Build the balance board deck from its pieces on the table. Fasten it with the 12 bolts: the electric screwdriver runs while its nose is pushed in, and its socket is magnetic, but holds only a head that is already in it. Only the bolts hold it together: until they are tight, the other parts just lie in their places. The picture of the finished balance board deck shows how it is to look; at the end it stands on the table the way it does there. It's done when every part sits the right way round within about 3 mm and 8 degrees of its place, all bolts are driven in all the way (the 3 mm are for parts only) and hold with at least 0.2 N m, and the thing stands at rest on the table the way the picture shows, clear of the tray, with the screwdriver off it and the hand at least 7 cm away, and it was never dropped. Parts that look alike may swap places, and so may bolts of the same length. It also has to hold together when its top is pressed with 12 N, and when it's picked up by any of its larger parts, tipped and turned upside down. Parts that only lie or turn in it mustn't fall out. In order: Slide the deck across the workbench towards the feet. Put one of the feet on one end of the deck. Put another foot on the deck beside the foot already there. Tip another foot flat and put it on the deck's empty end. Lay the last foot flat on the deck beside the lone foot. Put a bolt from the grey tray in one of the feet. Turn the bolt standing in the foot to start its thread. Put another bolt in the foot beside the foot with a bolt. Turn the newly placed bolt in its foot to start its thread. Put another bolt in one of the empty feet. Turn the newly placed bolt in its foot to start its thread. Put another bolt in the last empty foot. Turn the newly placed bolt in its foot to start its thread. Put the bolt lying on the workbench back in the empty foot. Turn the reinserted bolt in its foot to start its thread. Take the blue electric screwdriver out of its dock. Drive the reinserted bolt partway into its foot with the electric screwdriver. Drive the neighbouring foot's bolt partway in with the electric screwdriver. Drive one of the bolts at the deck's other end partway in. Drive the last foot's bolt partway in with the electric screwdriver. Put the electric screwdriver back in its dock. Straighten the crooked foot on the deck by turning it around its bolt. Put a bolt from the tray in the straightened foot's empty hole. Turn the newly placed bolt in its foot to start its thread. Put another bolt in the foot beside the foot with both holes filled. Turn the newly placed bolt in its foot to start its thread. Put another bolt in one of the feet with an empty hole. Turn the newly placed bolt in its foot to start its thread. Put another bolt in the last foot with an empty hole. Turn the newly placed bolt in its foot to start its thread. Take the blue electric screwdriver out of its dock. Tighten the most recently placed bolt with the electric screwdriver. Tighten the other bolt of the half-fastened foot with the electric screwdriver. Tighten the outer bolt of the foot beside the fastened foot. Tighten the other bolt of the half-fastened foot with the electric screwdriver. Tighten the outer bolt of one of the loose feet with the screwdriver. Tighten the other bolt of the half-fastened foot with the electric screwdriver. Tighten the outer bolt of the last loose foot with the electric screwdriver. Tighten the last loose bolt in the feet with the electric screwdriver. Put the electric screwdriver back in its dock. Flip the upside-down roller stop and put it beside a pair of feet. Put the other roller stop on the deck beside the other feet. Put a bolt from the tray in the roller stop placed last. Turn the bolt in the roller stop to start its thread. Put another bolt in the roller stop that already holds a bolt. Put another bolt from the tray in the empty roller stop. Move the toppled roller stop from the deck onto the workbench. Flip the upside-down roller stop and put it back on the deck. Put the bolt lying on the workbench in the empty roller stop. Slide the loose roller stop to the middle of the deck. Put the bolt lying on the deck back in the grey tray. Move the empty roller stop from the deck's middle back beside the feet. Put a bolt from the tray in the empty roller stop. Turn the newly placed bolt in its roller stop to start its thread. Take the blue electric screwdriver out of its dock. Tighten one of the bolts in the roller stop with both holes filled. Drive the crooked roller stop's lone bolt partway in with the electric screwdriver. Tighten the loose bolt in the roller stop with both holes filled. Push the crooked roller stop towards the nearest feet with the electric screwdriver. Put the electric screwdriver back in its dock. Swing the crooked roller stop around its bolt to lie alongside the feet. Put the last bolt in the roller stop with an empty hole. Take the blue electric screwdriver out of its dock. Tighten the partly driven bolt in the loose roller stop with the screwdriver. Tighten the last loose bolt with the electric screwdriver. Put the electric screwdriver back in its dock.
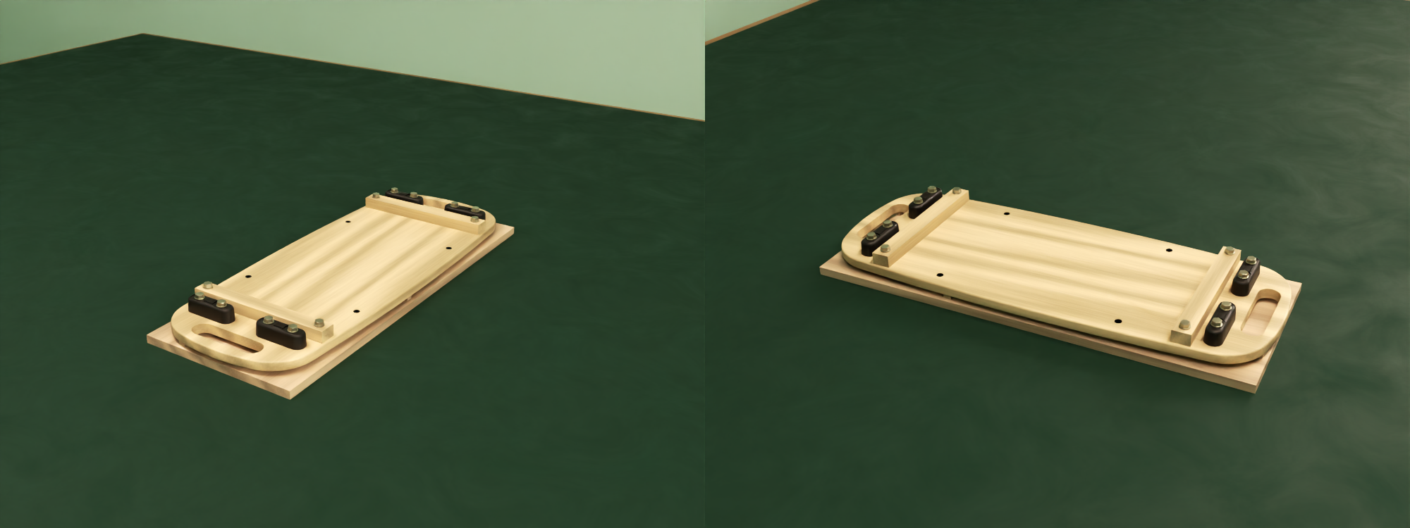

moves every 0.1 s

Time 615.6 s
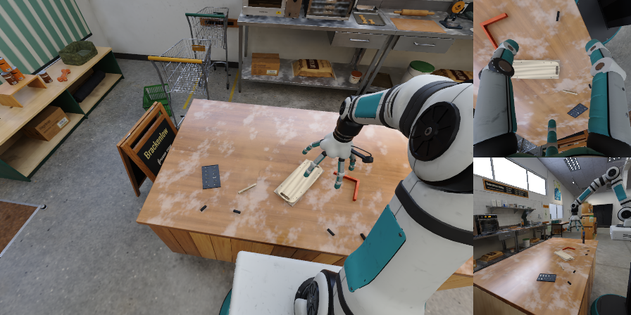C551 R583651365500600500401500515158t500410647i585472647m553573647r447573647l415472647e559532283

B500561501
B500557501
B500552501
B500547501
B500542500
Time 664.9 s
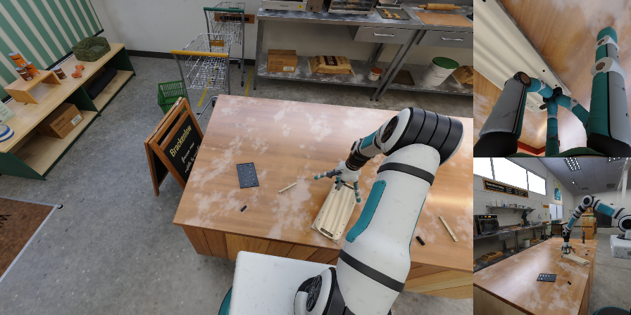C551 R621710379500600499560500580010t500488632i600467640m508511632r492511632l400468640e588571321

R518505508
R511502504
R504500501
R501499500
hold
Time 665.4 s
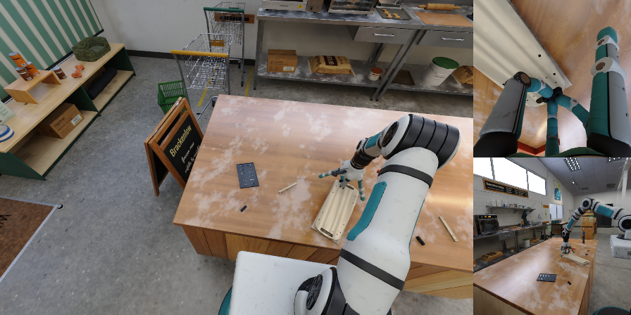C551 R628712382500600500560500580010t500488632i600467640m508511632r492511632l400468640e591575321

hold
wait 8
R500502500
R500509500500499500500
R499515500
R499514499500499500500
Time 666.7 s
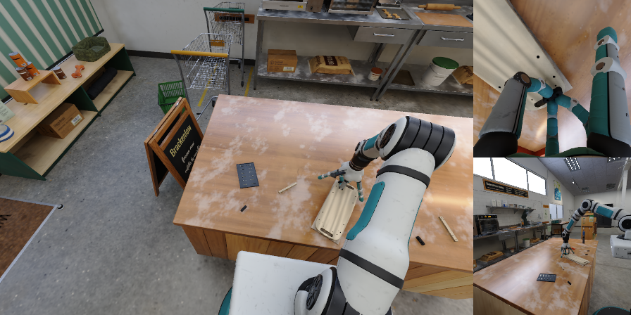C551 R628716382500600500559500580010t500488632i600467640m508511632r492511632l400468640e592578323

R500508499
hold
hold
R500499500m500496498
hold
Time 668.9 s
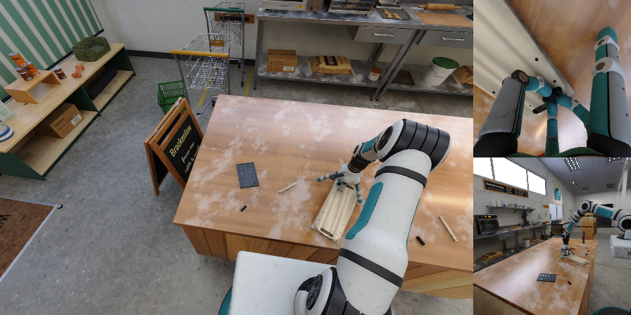C551 R628719382500600500559500581017t500484631i600467640m510514632r490514632l400468640e592580323

Rt500492501i509497493m503504500l491497493
Rt500493502i510497492m501502500l493498495
R500496499t500492502i508498493m501502500r499502500l495498496
R501490498r499502500l496499496
R503482497t500498501i503499497l495498495
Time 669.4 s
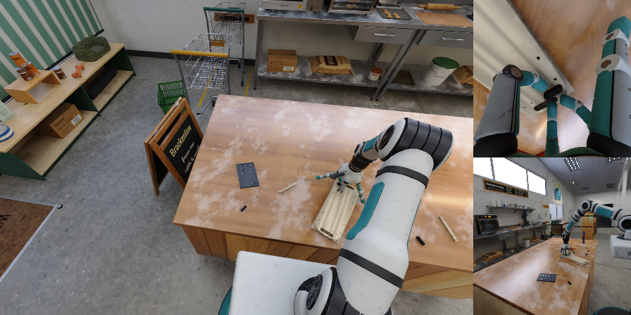C551 R628717382500600500559500581029t500475633i610465632m512517632r488517632l392465634e592579323

R505476495t500503500i504499496l496499497
R505478494i504499496l497499498
R504484496i504499496l496499497
R502491498l497499497
R500496498
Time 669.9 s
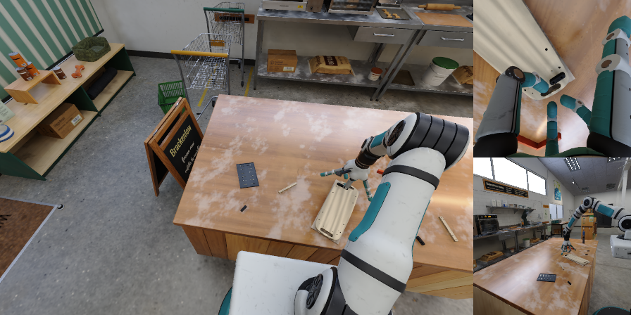C551 R630708380500600500559500581028t500477633i610465632m513518632r487518632l389464631e592573319

hold
R500499499
hold
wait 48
R506500487500502500500
R515501467500506500500
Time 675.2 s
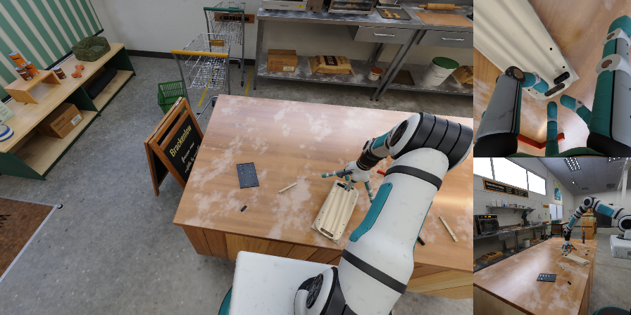C551 R631708378500600500560500580028t500477633i611465631m513518632r487518632l388464629e592572318

R522500453501509500500
R523498450500510500500
R523497451500510500500
R523498451500509500500
R523499450500509500500
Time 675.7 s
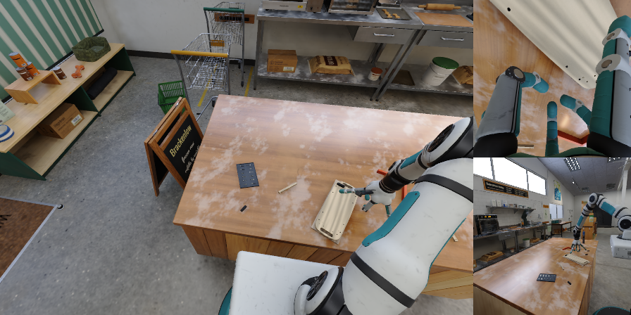C551 R645708350500600501574499567028t500477633i611465631m513518632r487518632l388464629e600565307

R522499450499510499500
R521500451499509499500
R520501454499507500500
R518502461500504500500
R514503468500502500500
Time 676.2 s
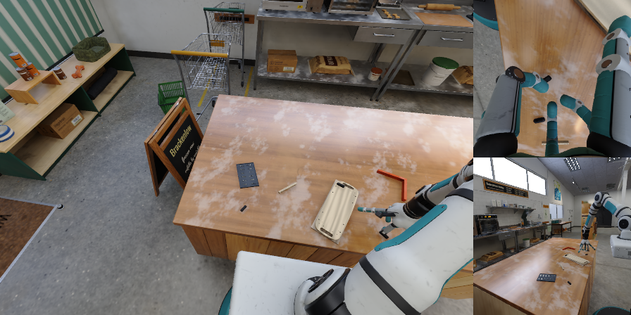C551 R656709326500600501582499557028t500477633i611465631m513518632r487518632l388464629e607562295

R509503477
R505501486
R502500493
R501499497
hold
hold
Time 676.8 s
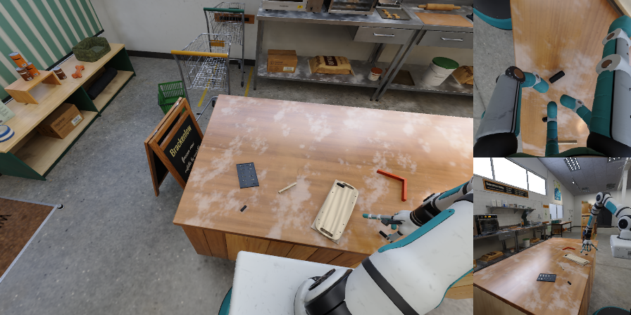C551 R658710321500600500582500557028t500477633i611465631m513518632r487518632l388464629e610562291

R499499499
hold
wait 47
R499507503
R498518507500499500500
R498522508
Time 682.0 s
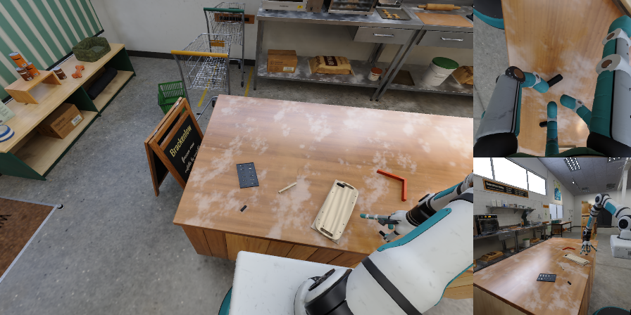C551 R658715323500600500582500558028t500477633i611465631m513518632r487518632l388464629e611565293

R498520506
R499515504
R499511501
R499506500
hold
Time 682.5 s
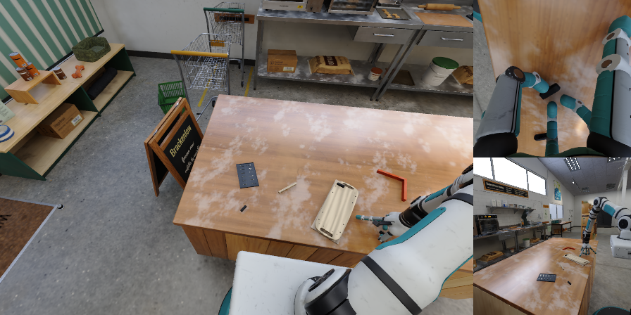C551 R658722325500600500582500558028t500477633i611465631m513518632r487518632l388464629e614571296

R500500500
R502499501
R503498502
R503497503
R504496502
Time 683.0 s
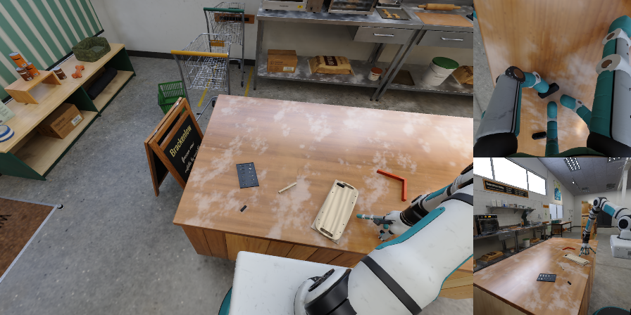C551 R659721326500600500582500558028t500477633i611465631m513518632r487518632l388464629e614572297

R504496501
R503496501
R502496502
R503496503
R503496502
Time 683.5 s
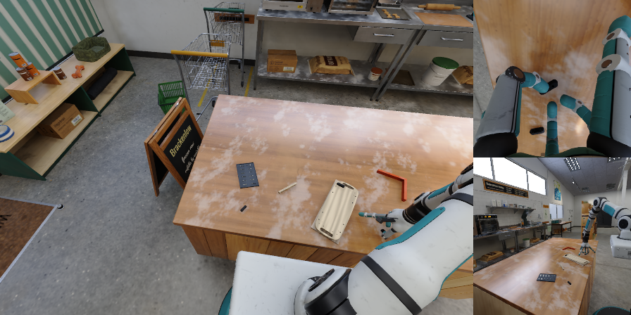C551 R661720327500600500582500558028t500477633i611465631m513518632r487518632l388464629e614572297

R502497501
hold
hold
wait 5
R499492498
R498484496
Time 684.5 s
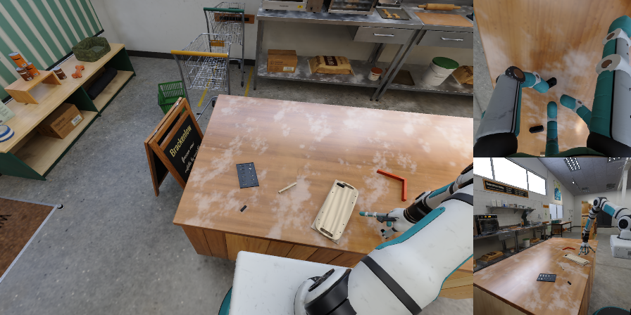C551 R662719327500600500582500558028t500477633i611465631m513518632r487518632l388464629e614571296

R498480491
R497482485
R497486485
R497490489
R498494495
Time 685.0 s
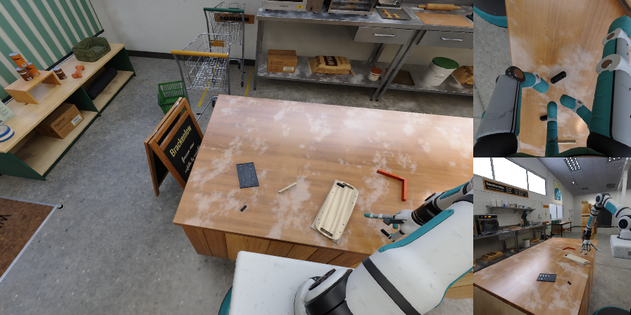C551 R661710322500600500582500558028t500477633i611465631m513518632r487518632l388464629e611564292

R499498498
hold
hold
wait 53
R497507504
R496518510500501499500
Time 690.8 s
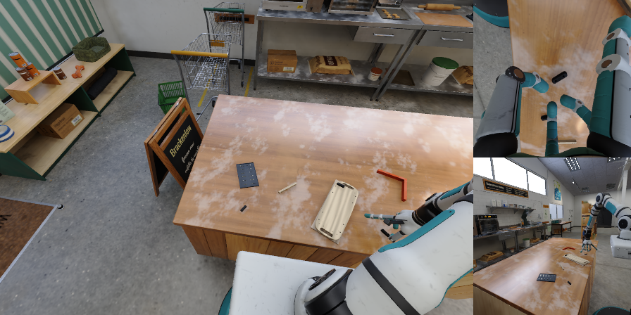C551 R661710322500600500582500558028t500477633i611465631m513518632r487518632l388464629e611564292

R495522511500502500500
R497520508
R499515504
R499512500500500499500
R499507498
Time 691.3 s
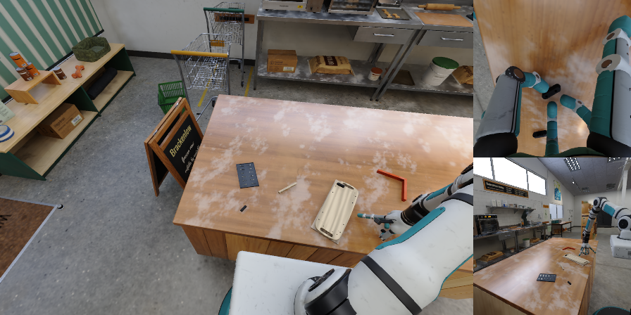C551 R659722326500600500583500556028t500477633i611465631m513518632r487518632l388464629e614572297

hold
hold
Rt500501500i502499498m500499500r500499500
Rt500505500m498496500r503497500
Rr503496500
Rt500505500m497496500r503496500
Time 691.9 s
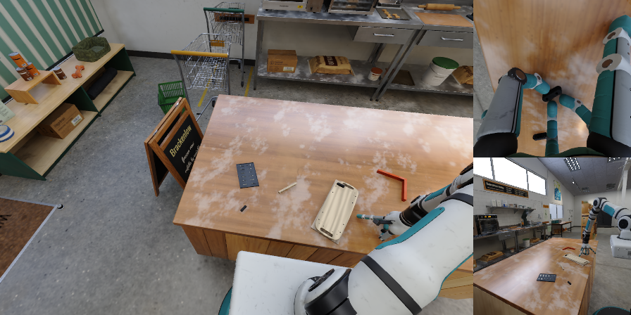C551 R659722326501600500583499556022t500481633i611464631m511515632r489516633l388464629e615572297

Rt500505500m497496500r503496500
Rt500505500i502499498m497496500r503496500
Rt500505500m497496500r503496500
Rt500505500m497496500r503496500
Rt500501499m499499499r501499499
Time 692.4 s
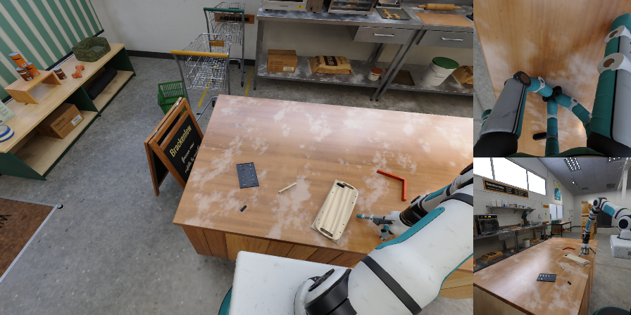C551 R659722326501600500583499556011t500487633i612464630m508511633r492511633l388464629e615572297

Rt500503497i498501502m498498497r501497497l505501504
Rt500503496i494502505m498497496r502497496l506502505
Rt500505497i492503507m497496497r502496497l506502505
Rl506502505
Ri494502505m498496498l506502505
